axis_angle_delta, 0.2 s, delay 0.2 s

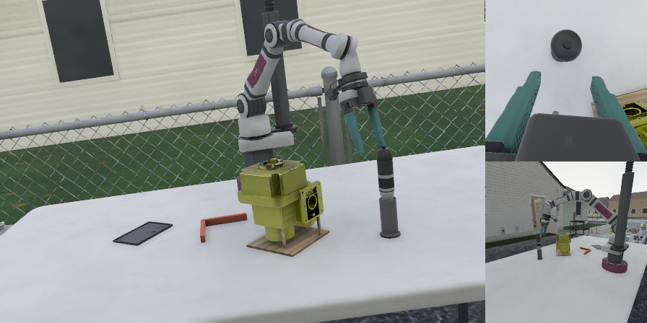R 504 257 975, 27 11 -96, 48 -88 3, 55. Camera 1689 -28 1258, -97 -2 -23, 2 99 -14

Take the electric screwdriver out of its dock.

position: 0.2 0.4 -0.6; rotation: 0.84 -0.24 -0.48 2.7
